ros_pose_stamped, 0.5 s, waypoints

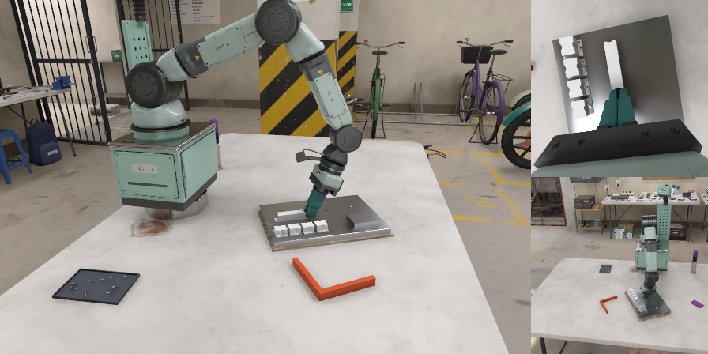R 424 -21 800, -36 -17 -92, -44 90 0, 5. Camera 550 -932 1271, -25 89 -37, 97 26 -2
pose: {position: {x: 0.4238, y: -0.0214, z: 0.8002}, orientation: {x: 0.221, y: -0.954, z: 0.046, w: 0.197}}
gripper: {position: 0.0052}

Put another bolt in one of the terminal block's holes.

pose: {position: {x: 0.4239, y: -0.0213, z: 0.7979}, orientation: {x: 0.221, y: -0.954, z: 0.046, w: 0.197}}
gripper: {position: 0.0054}
